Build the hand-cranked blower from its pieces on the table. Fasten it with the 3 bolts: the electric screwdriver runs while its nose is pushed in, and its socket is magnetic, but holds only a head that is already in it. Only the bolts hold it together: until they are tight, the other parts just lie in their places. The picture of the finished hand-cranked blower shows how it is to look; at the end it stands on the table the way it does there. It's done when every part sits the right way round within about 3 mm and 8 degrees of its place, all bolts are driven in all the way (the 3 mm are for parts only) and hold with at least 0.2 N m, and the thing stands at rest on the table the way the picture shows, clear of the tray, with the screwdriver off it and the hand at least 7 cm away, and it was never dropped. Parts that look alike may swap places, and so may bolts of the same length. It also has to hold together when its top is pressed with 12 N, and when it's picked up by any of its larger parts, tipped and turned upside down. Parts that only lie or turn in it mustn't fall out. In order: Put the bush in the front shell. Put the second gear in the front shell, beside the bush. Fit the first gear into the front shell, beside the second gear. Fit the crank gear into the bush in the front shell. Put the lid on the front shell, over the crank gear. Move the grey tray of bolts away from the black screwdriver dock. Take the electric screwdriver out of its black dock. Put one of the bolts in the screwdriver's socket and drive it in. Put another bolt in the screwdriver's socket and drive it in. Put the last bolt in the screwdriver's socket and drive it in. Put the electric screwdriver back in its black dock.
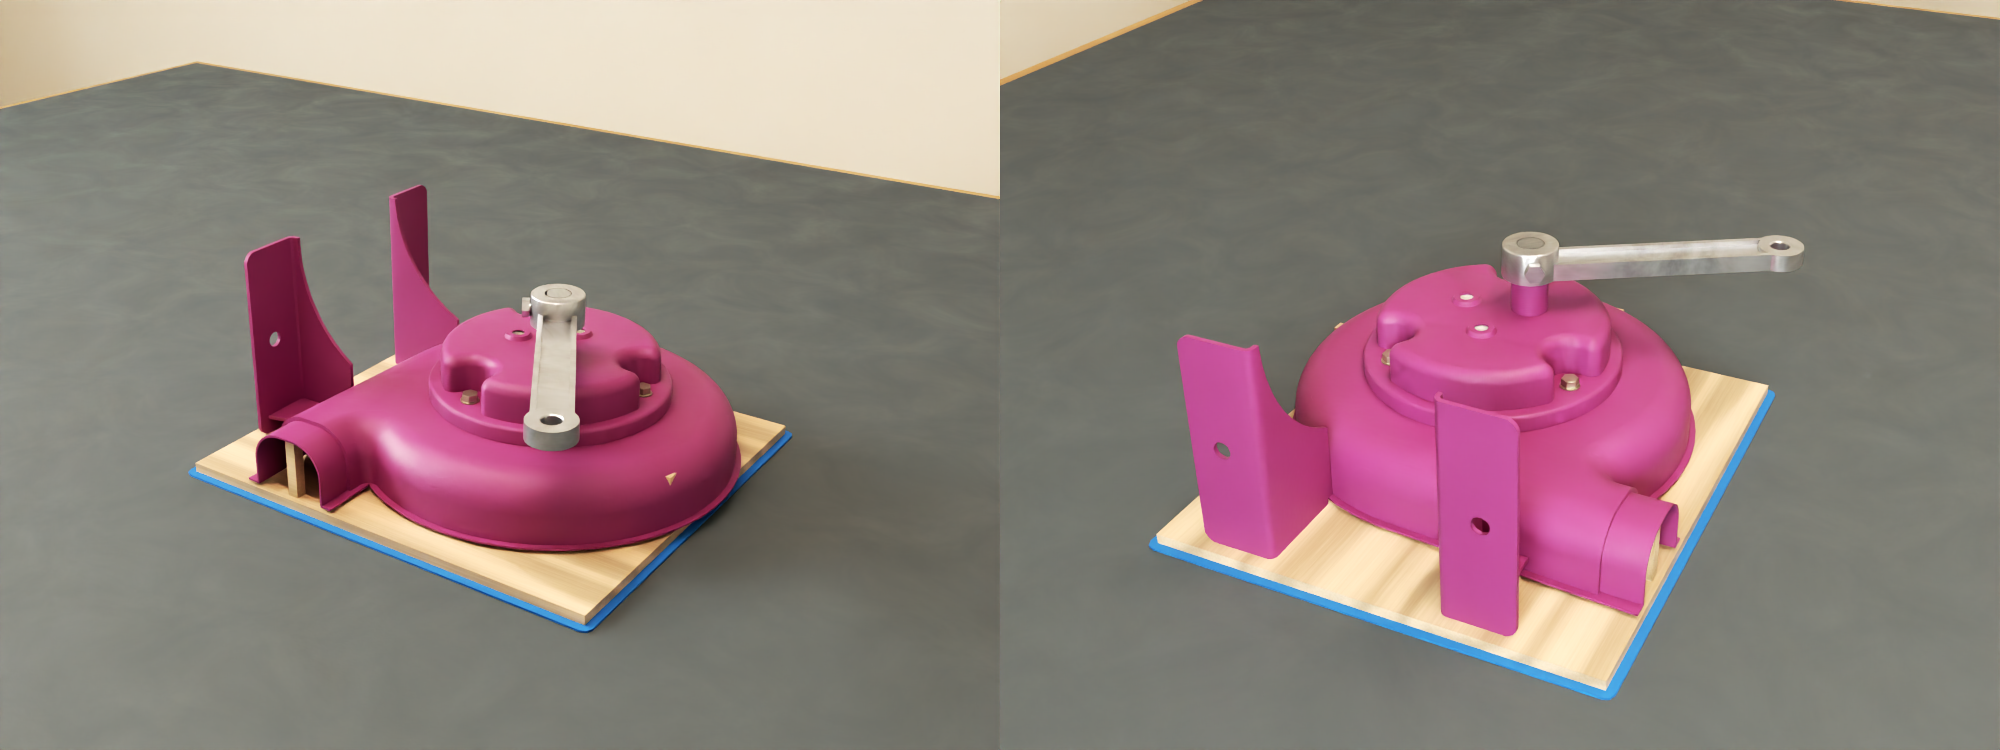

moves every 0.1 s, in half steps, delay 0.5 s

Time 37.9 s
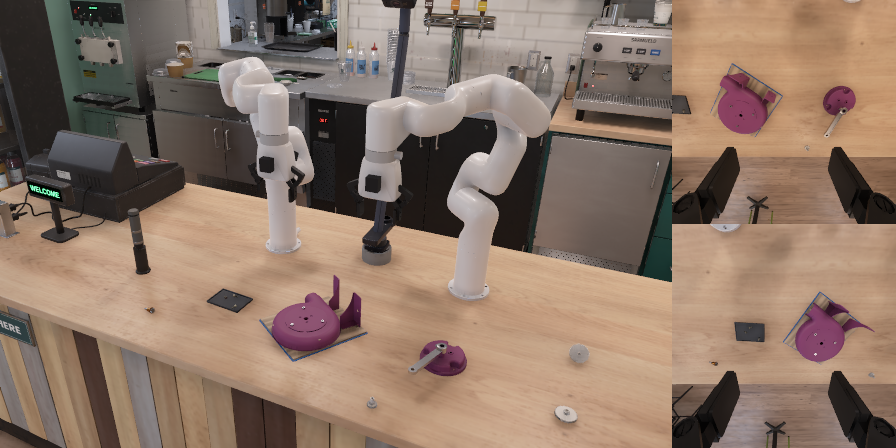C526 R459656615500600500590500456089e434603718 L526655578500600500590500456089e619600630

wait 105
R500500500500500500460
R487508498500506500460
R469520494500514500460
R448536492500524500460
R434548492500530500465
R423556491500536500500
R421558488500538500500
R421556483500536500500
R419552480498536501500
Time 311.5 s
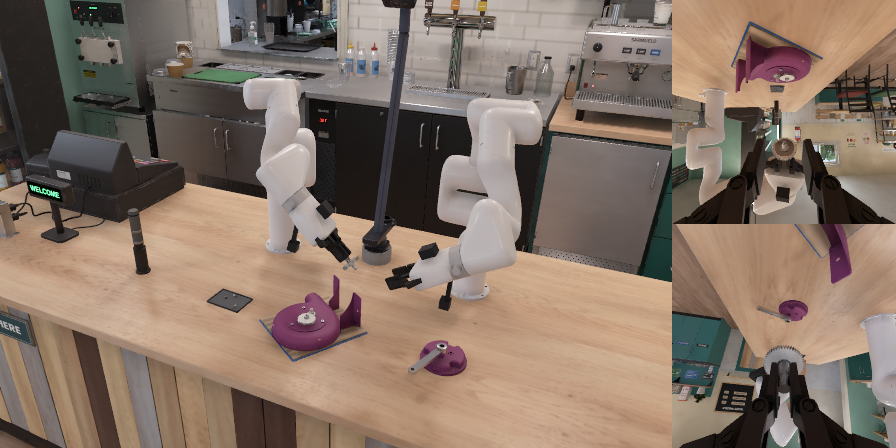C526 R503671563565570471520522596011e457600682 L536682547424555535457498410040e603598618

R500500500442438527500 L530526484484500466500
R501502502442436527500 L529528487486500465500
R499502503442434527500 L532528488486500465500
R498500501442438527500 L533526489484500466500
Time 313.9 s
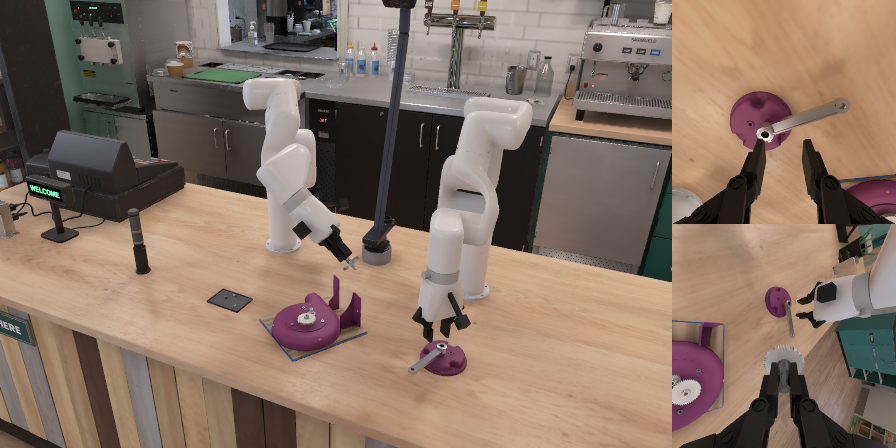C526 R504672563565569470547432444011e457600682 L560711535500600499402500478039e600598619

R452550521515500533500 L500500500500568500500
R452552521516500534500 L500500500500550500500
R455552522516500534500 L500502500500526500500
R456550524516500534500 L500502500500508500500
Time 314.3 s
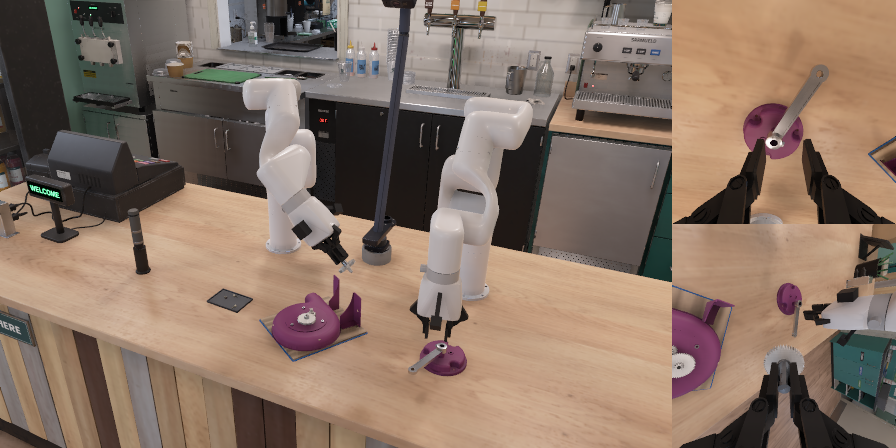C526 R500676564558577473560437451011e457600682 L560711535500600499409500542039e600598619

R455548522514500535500e512504489
R453550523516500534500
R451550524516500534500
R450550522513500534500
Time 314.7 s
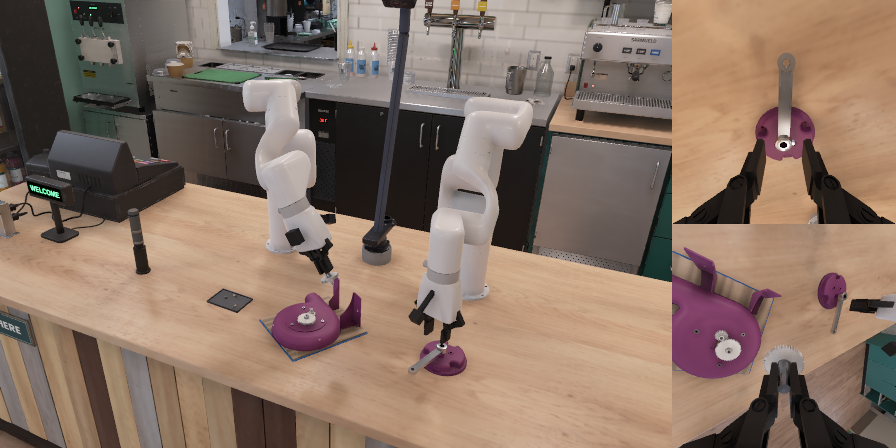C526 R490687569537591483573460444011e457600680 L560711535500600499432500573039e600598619

R465556519510500524500
R478556514508500514500
R490552507504500507500
R500542500
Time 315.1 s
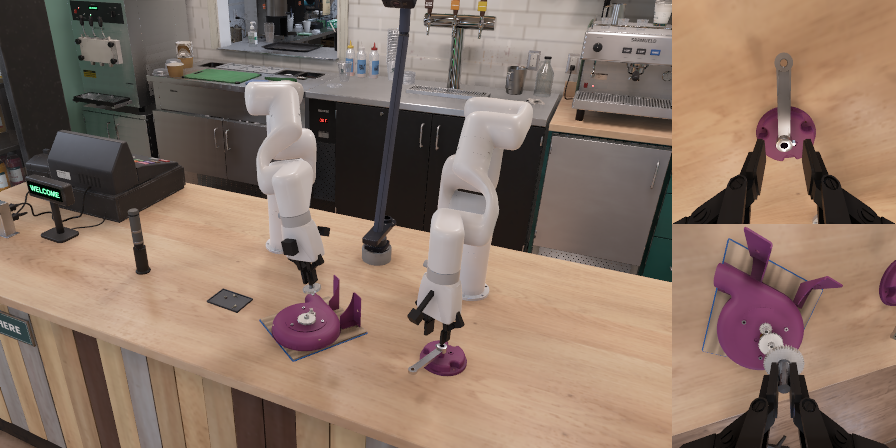C526 R479698574513599494580486441011e459601677 L560711535500600499432500573040e600598619

R502526499
hold
hold
hold
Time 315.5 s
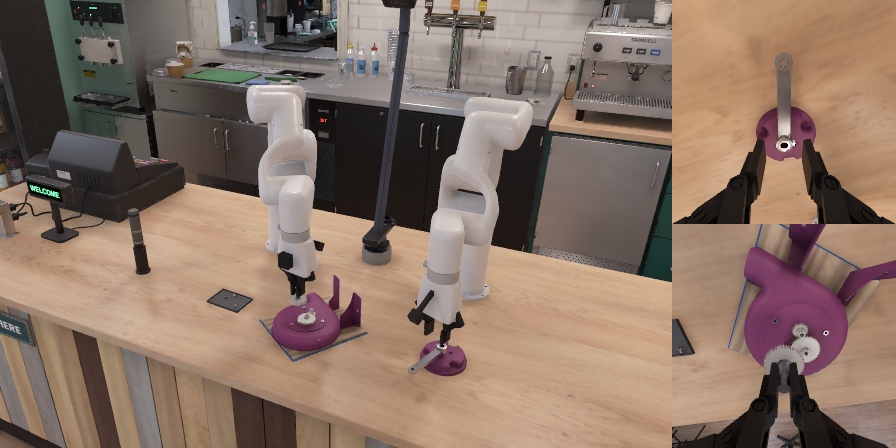C526 R474710577500600500581500441011e461603672 L560711535500600499432500573040e600598619

hold
hold
hold
hold
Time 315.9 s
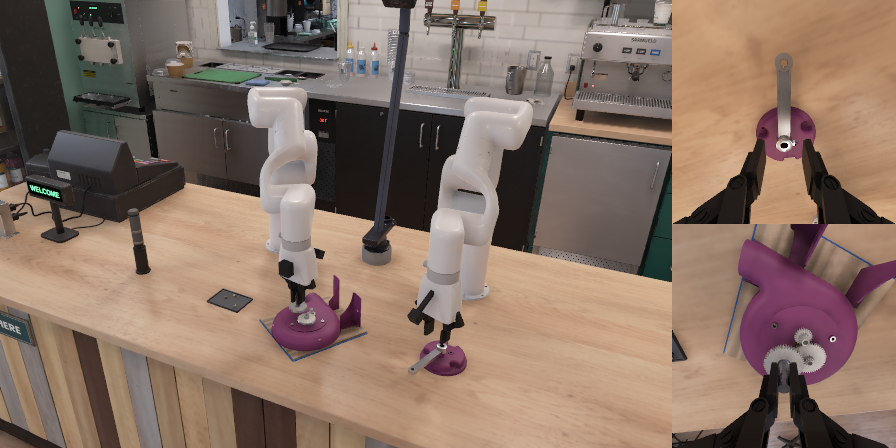C526 R474713577500600500581500441011e462603671 L560711535500600499432500573040e600598619

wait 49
R500500500498502501500
R503504501496510500500
R504506503493516499500
R503508501495514498500
R502506499
R502508499500502500500
R502508499
R500508500
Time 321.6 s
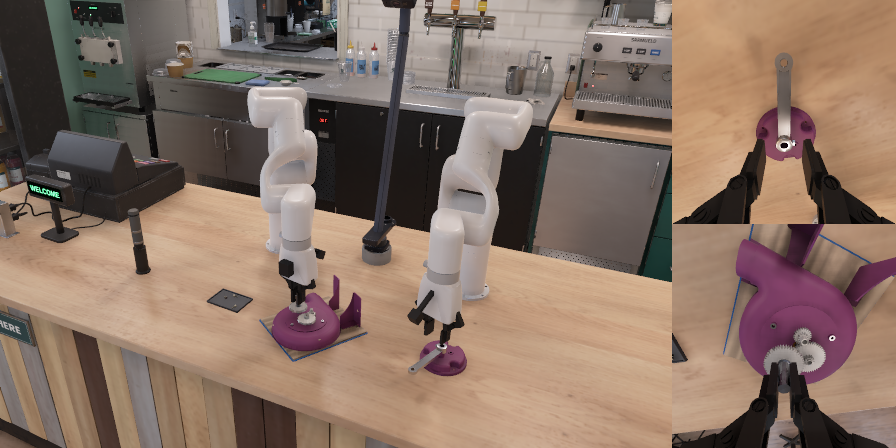C526 R474714577500600498578499437011e462603672 L560711535500600499432500573040e600598619

R498506501
R498506501
R500500500
hold
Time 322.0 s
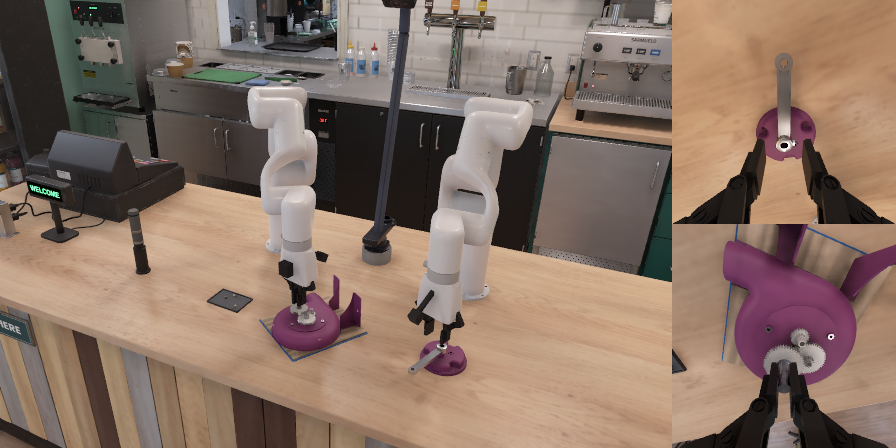C526 R474715577500600496574497433011e462603671 L560711535500600499432500573040e600598619

hold
hold
hold
hold
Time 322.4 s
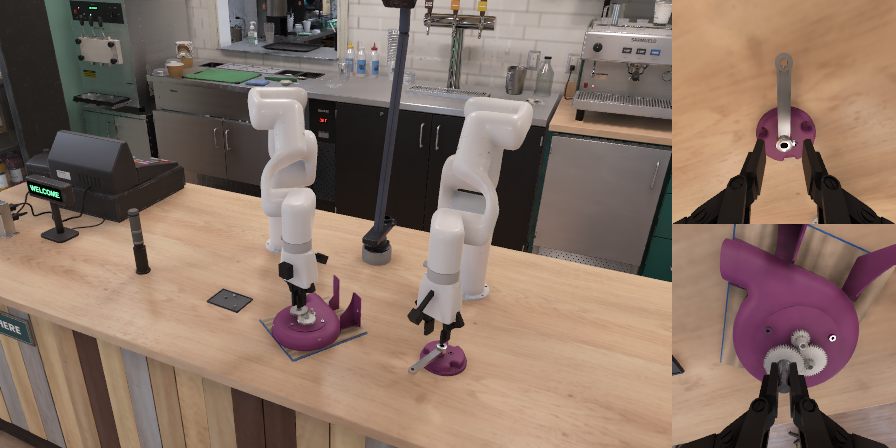C526 R474716577500600496575497433011e462603671 L560711535500600499432500573040e600598619

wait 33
R500500500498498501500
R500502500499496503500
hold
R502504499500502500500
R502504499500506500500
R504504500500508500500
hold
hold
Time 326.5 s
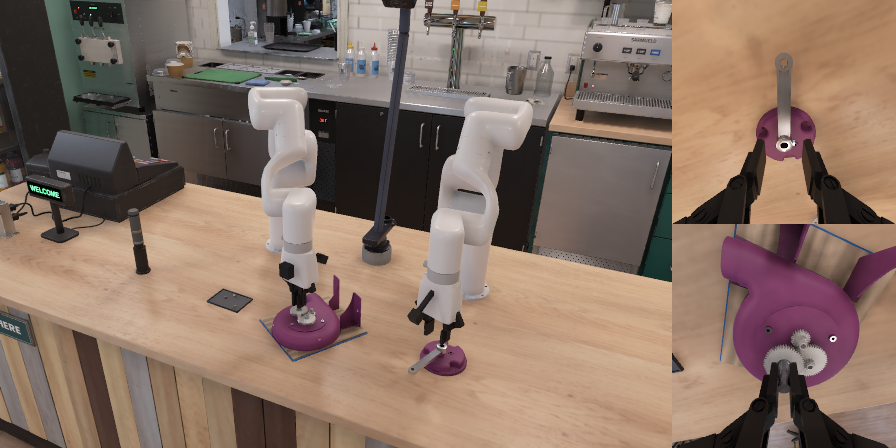C526 R474716577499600496576498435011e462603671 L560711535500600499432500573040e600598619

hold
hold
R500500500
hold
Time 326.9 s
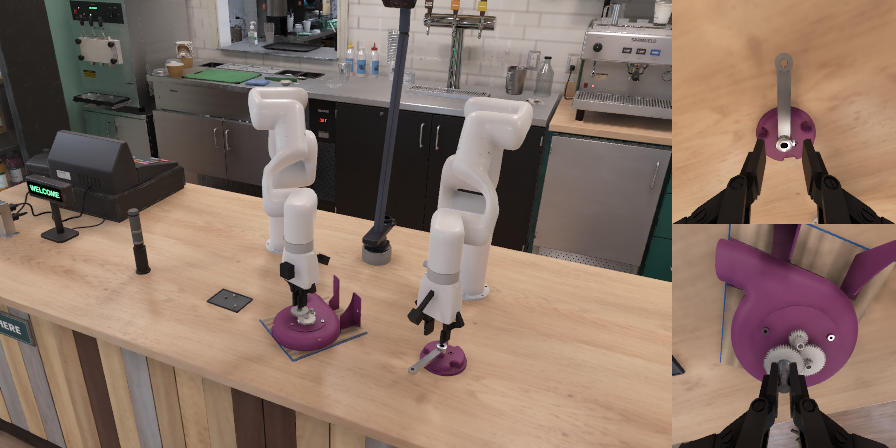C526 R475717577499600495573498432011e462604671 L560711535500600499432500573040e600598619

R500502500
R500504500
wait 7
Re477500494
hold
hold
hold
hold
hold
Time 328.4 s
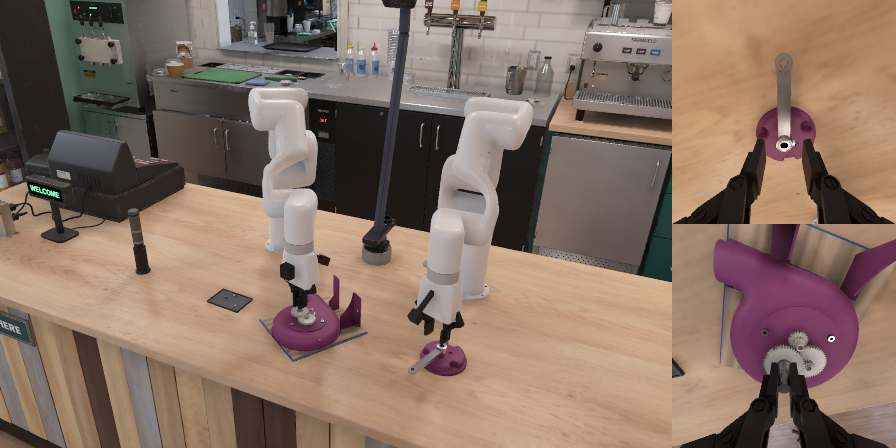C526 R475717577499600496573498432011e460604670 L560711535500600499432500573040e600598619

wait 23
R500504500500500500505
hold
R500504500500500500509
hold
R501504502500500500514
hold
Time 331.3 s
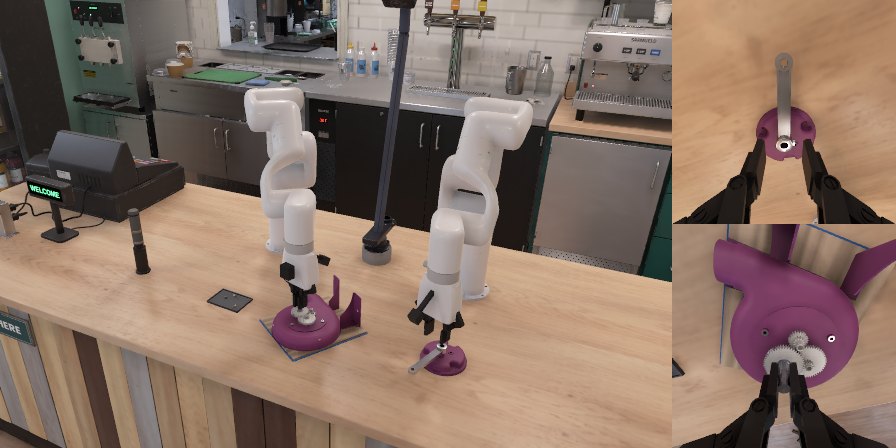C526 R475717577499600495573498431011e459604670 L560711535500600499432500573040e600598619

hold
R499500498500500500491
hold
R500500500
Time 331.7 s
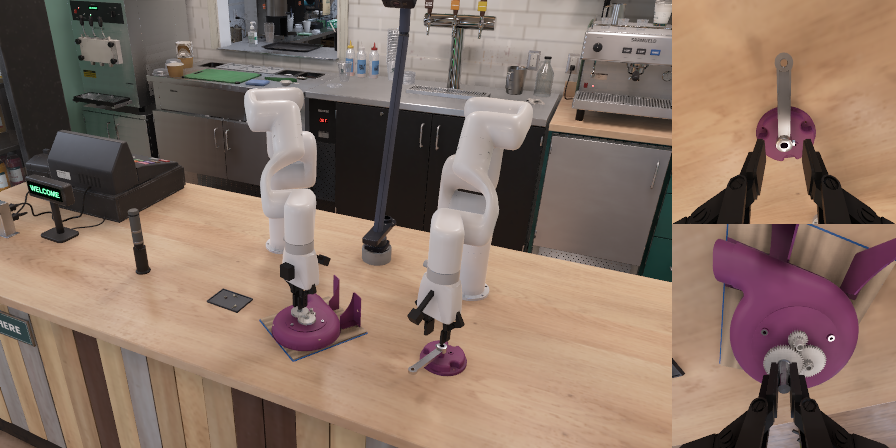C526 R475717577499600496573498431017e459604670 L560711535500600499432500573040e600598619

hold
hold
R500500500500500500505
hold
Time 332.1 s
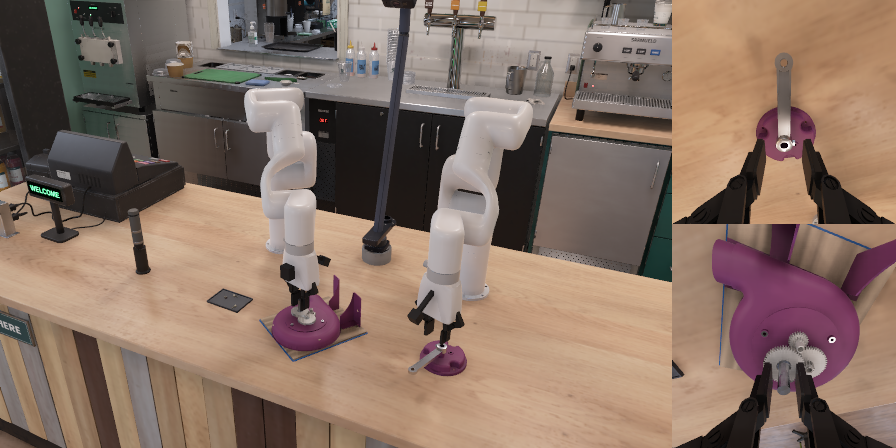C526 R475717577499600496573498431017e460604670 L560711535500600499432500573040e600598619

hold
hold
hold
hold
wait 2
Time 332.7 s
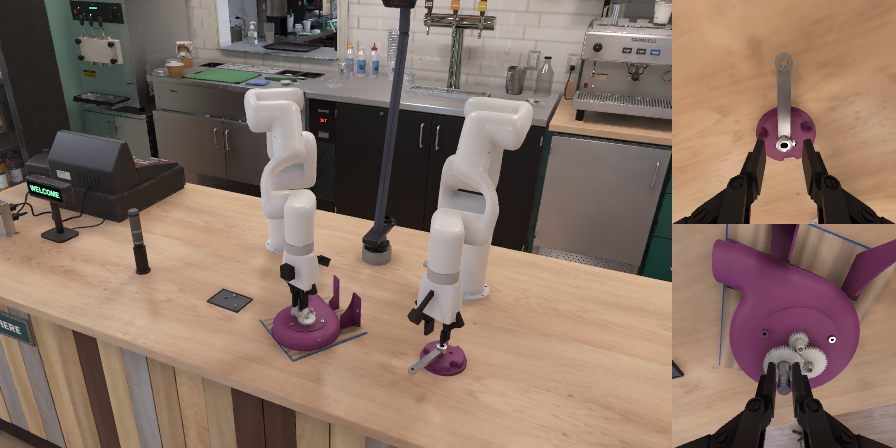C526 R475717577499600496573498431021e460604670 L560711535500600499432500573040e600598619

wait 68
R500498500
R498484501 L500512500
R498464501 L499528498
R499448498 L500540500502500499500
R500444500 L499538498
R498444501 L500538500
R499454503 L500534500
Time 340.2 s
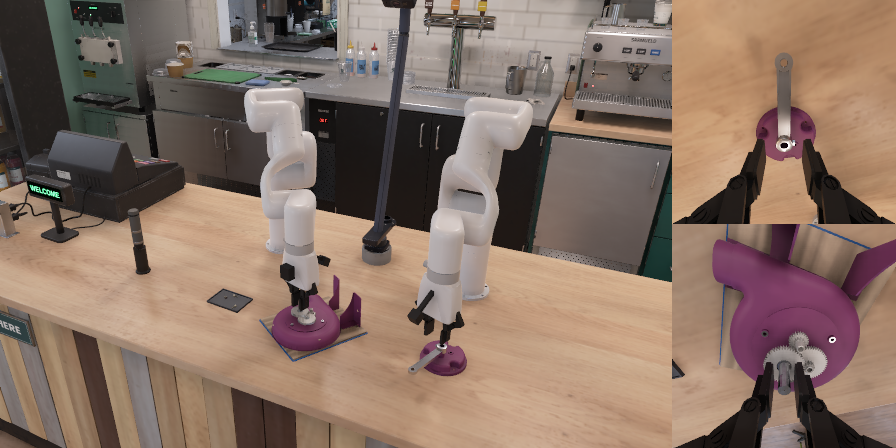C526 R475716577499600496573498431022e459603670 L560712535499600499432500573039e600598618

R499472503 L502530499
L502526499
L503518501
R500500500 L500506500
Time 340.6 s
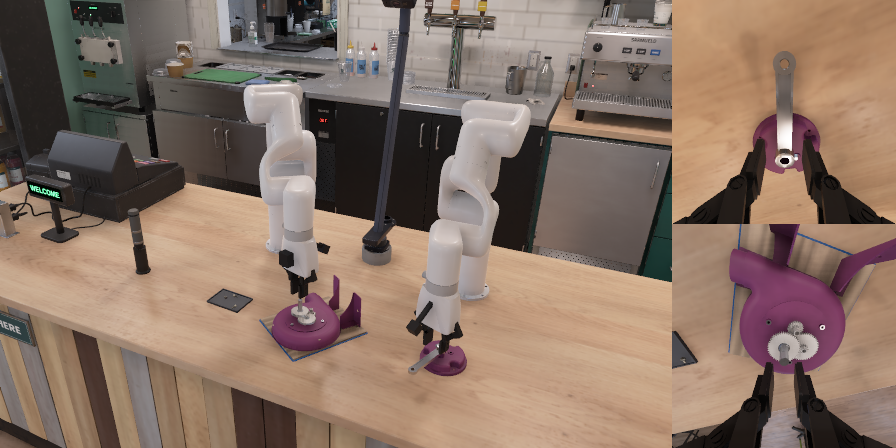C526 R475704577499600495573497431022e458601676 L560720535500600500432500573040e596599613

hold
hold
L500500500500500500460
hold
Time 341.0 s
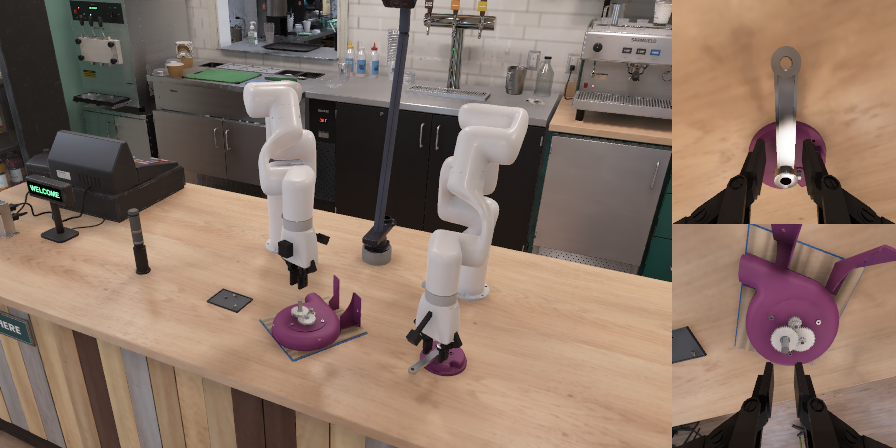C526 R474701578499600496573498431022e458601678 L561726535500600500432500573040e594600609

hold
hold
hold
hold
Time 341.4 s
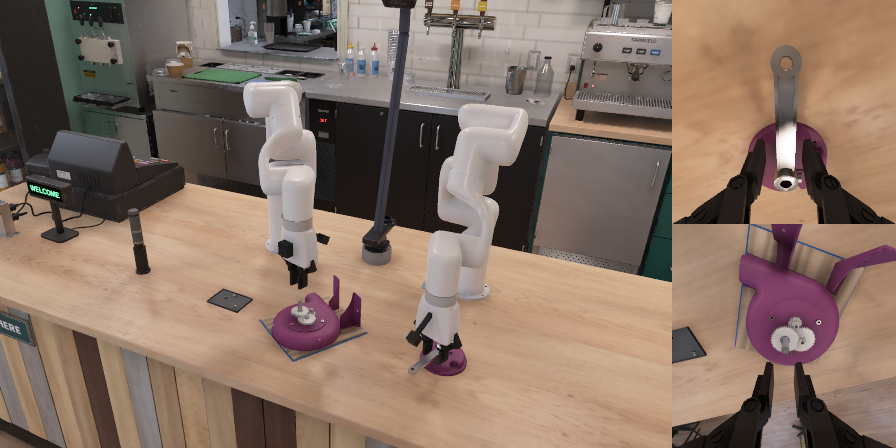C526 R475701577499600496573498431022e458601678 L560726535500600500432500573039e594600609

hold
hold
hold
hold
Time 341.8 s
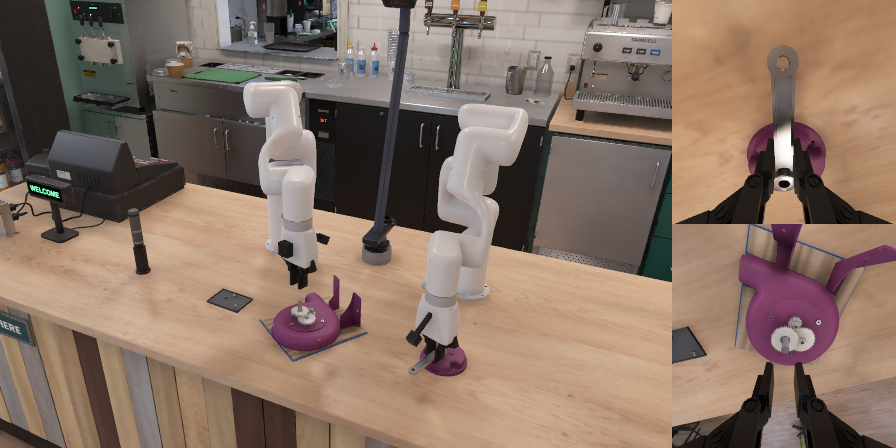C526 R475701577499600496573498431022e458601678 L560726535500600500432500573018e594600609

hold
hold
hold
hold
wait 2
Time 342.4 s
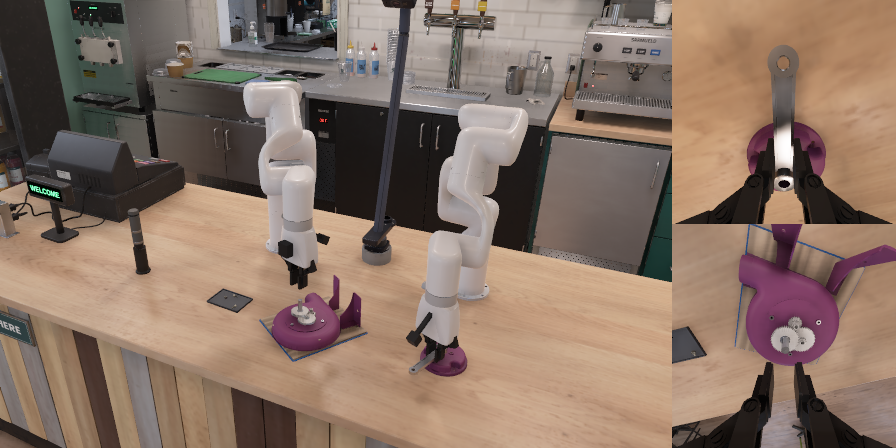C526 R475701577499600496573498431022e458601678 L561726535500600500432500573017e594600609

R500500500500500500540
R497486504500504500540 L498486501
R491464509500510500540 L497464499
R482434512499516498540 L487446505500506500500
R471416518502522499540 L474442514500512500500
R462406522502526499540 L453444532500520500500
R456410528502530499540 L438444545500528500500
R448420530502534499500 L424450552502536499500
R446434531502534499500 L423456548502538499500
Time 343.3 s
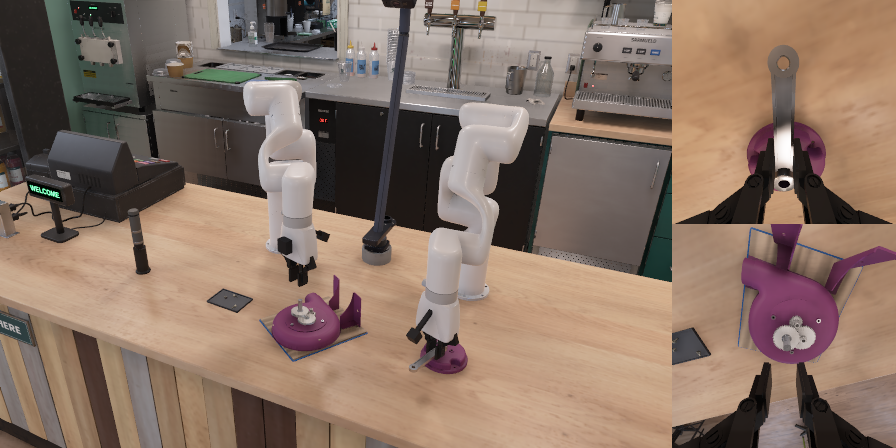C526 R473695579499600495569497428036e457600682 L560721534500600500432500574017e597599613

R443450533504536498500 L423458550500538500500
R445464534504538498500 L424458549500536500500
R445480534502540499500 L421462551501538502500
R448496534502538499500 L419468552501538502500
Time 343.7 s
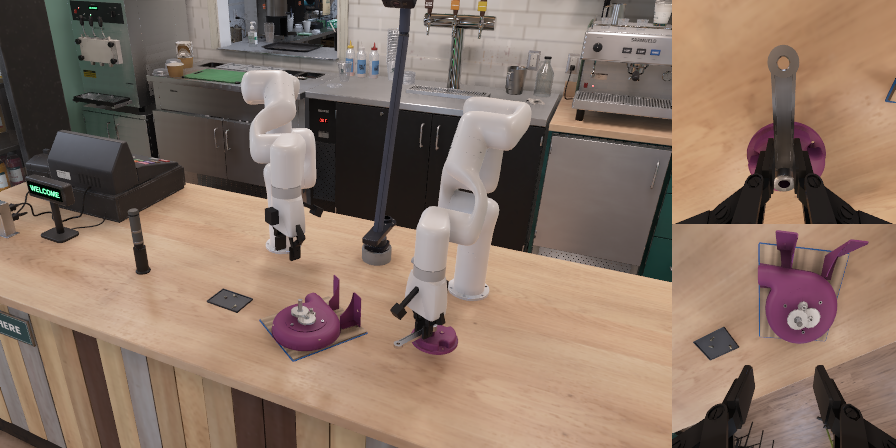C526 R465676584499600496553497415071e455598693 L549709543500600499447500585017e600598622

R449516536502538499500 L419472552500538500500
R445530536502538499500 L419468548500538500500
R443548537502538499500 L417470549502538499500
R443564537502538499500 L416476551500536500500
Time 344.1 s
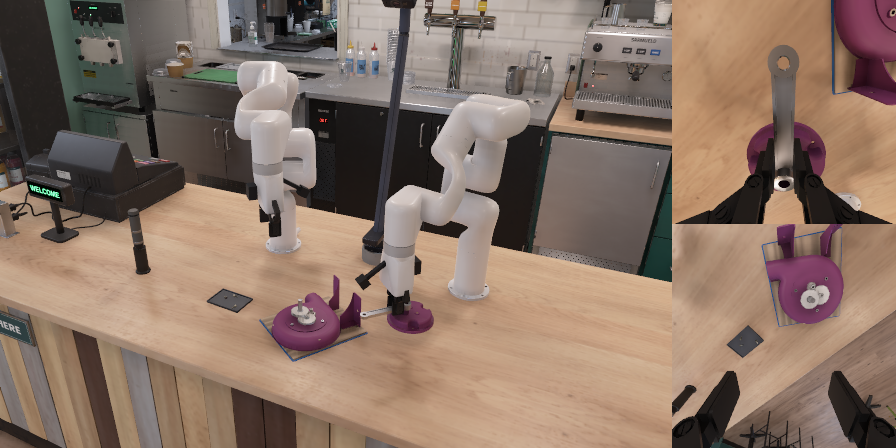C526 R453666591499600497527497404089e454598701 L532700553500600499473501596017e600598624

R446578535502536499500 L417480553500536500500
R452582533500534500500 L419480552500538500500
R456592528500532500500 L420486554500538500500
R463598520500526500500 L427492550500536500500
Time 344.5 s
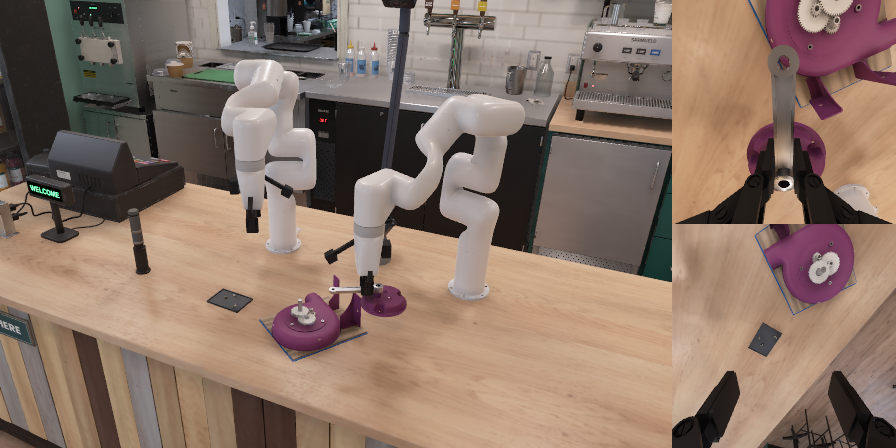C526 R441670599500600498498498400089e453598706 L514694564499600500502500600017e596598623

R466602518501524502500 L442508540500530500500
R470600516499522503500 L460522528501520502500
R476592510498518501500 L478534514501510502500
R483582507500512500500 L490534503
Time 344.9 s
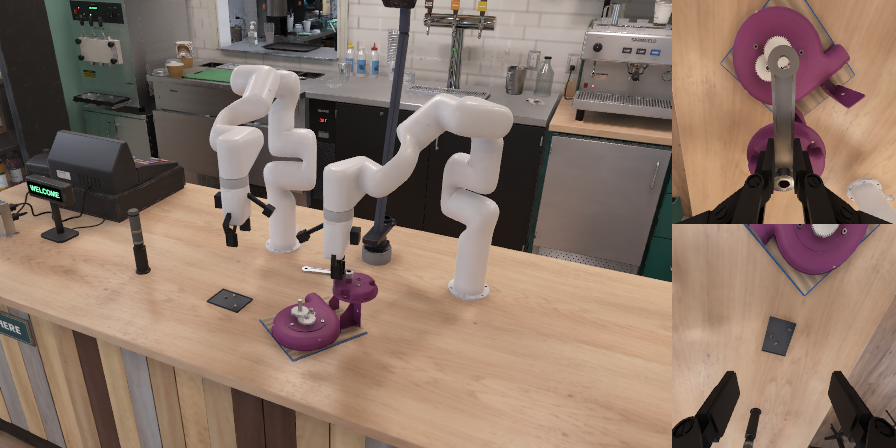C526 R430687607500600499471499404089e454598707 L496690576500600500530500595017e589600619

R488568504498506501500 L498526501
R494554506498502501500
R497532504
R501512502
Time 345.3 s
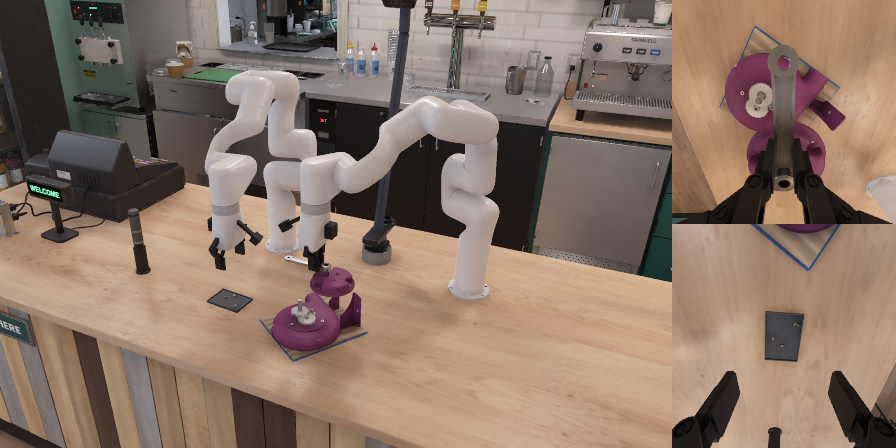C526 R423709610500600500454500411089e452598697 L485693584500600501548500588017e582602616

hold
hold
hold
hold
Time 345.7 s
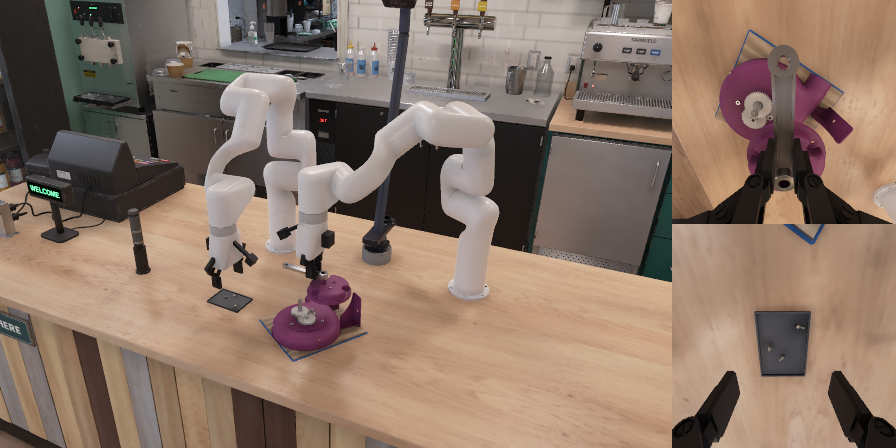C526 R421723611500600500450500413089e450598689 L484697584499600500548500588017e581602615

hold
hold
hold
hold
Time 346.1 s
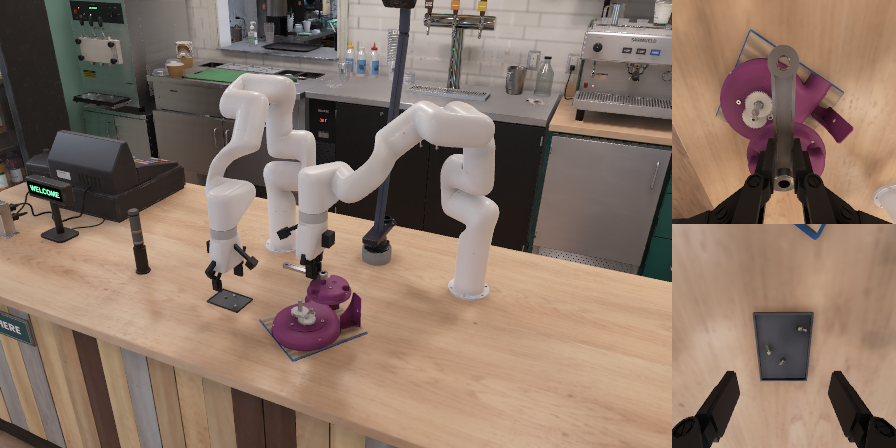C526 R421723611500600500451500413089e450598689 L484697584499600500548500588017e581602615

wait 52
L487502498499500498500
L469504494
L451508492498500496500
L435508489
L441514491
L460516492
L478520493498500501500
L491522496
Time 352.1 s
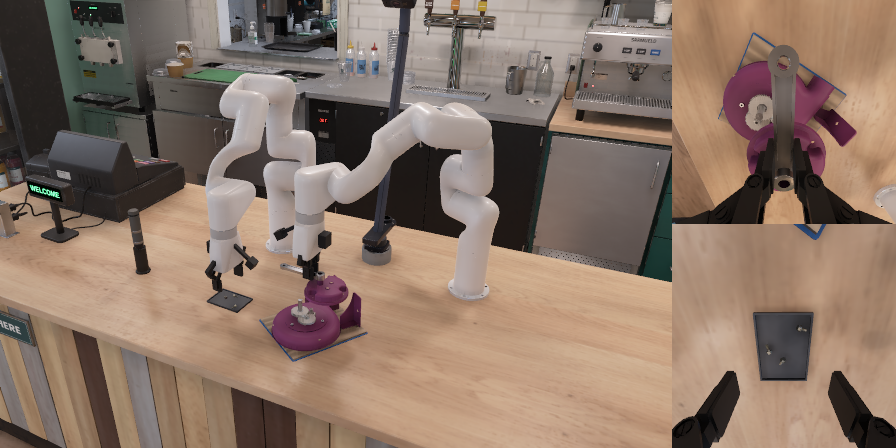C526 R421723611500600500451500413089e450598689 L480698583500600500548500588017e576604612

L497524499
L502522499
L500514500
L502508499
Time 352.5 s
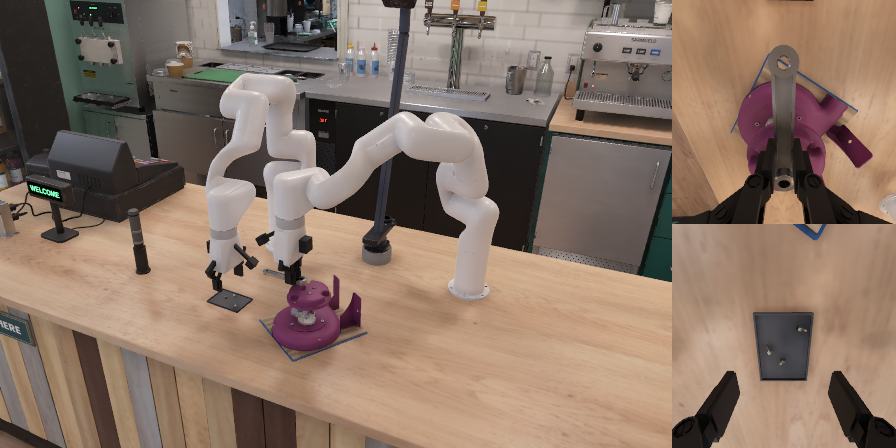C526 R421723611500600500451500413089e450598689 L469701581501600499548500588017e567610608

hold
hold
hold
hold
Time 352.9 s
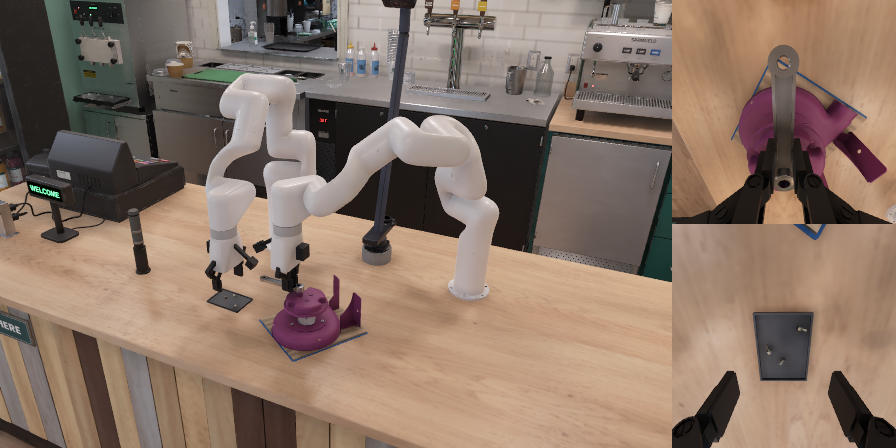C526 R421723611500600500451500413089e450598689 L469706581501600499548501588017e566611607

hold
hold
hold
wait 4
L500498500
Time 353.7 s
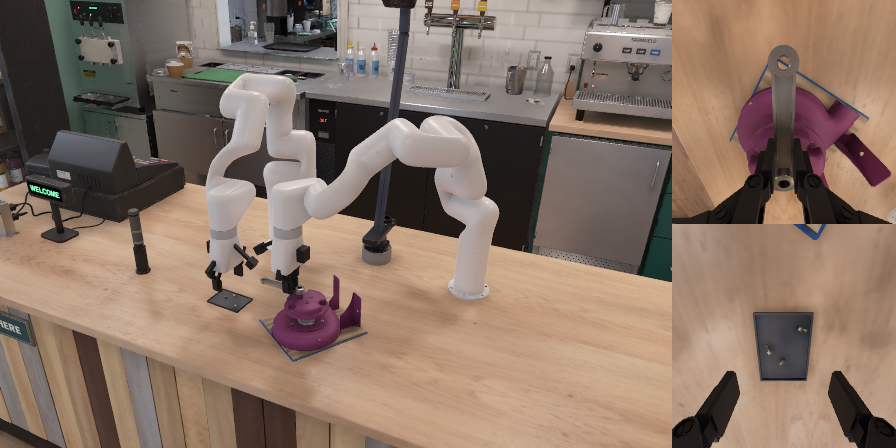C526 R421723611500600500451500413089e450598689 L469707581501600499548501588017e566611607

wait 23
L499498498499500498500
hold
hold
L500500500
L500502500
L500504500
L500506500
L500506500
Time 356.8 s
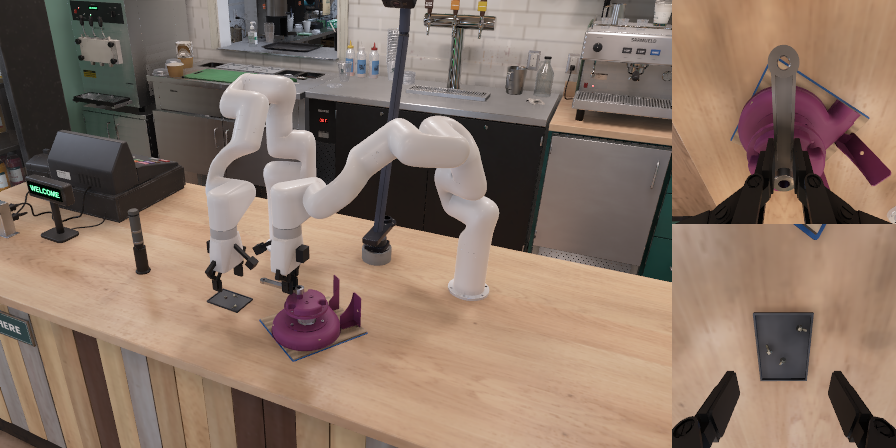C526 R421723611500600500451500413089e450598689 L468707581501600498548501588017e565611607

L500504500
L498502501
L498504501
L501504502
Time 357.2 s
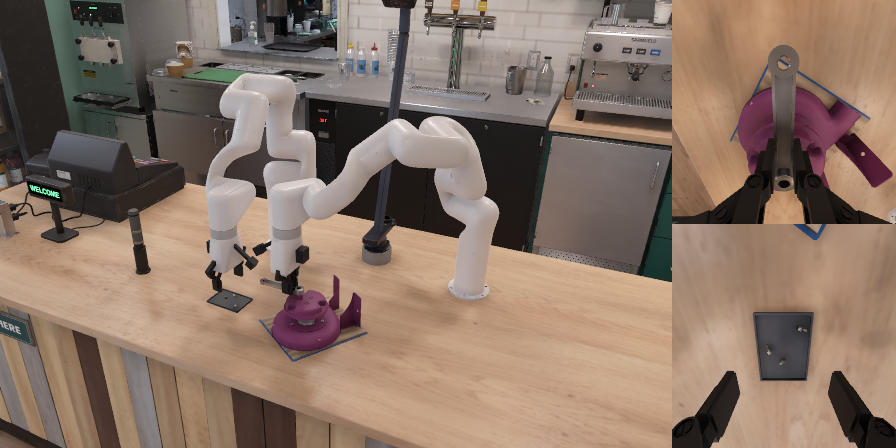C526 R421723611500600500451500413089e450598689 L468708581501600498548501588017e565611607

hold
hold
hold
hold
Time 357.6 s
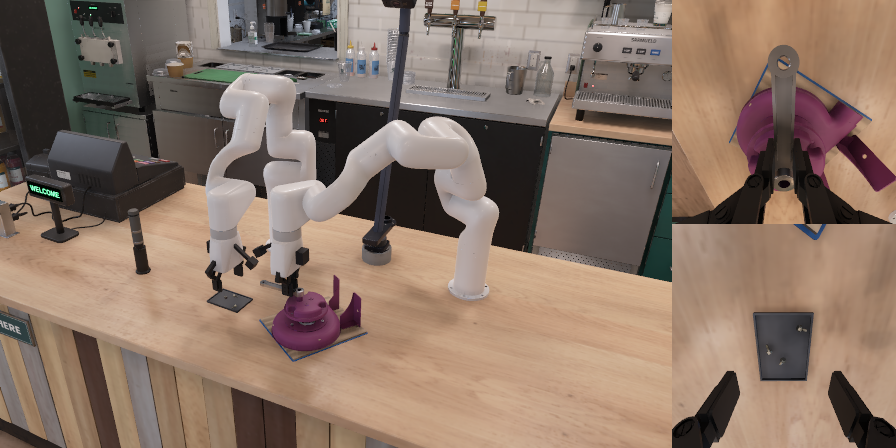C526 R421723611500600500451500413089e450598689 L468709581501600498548501588017e565611607

hold
hold
hold
hold
hold
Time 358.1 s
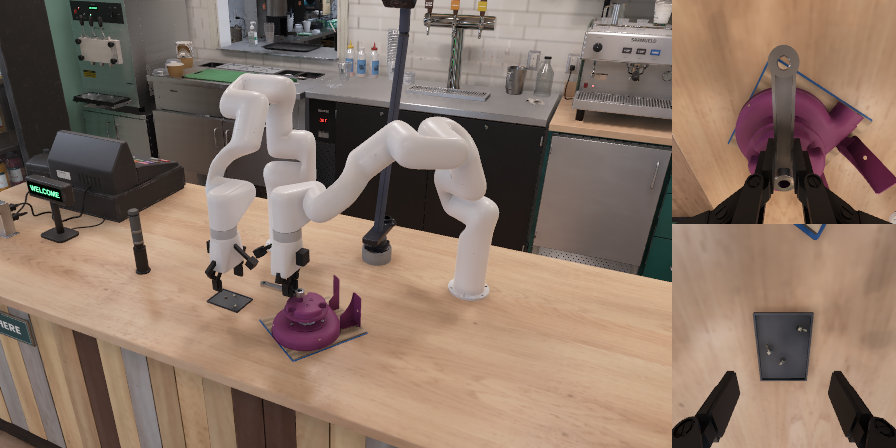C526 R421723611500600500451500413089e450598689 L468709581501600498548501588017e565611607

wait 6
L499500498
L498500496
L497498495498500501500
hold
L500500500
L503506501
L502508499
L499510498
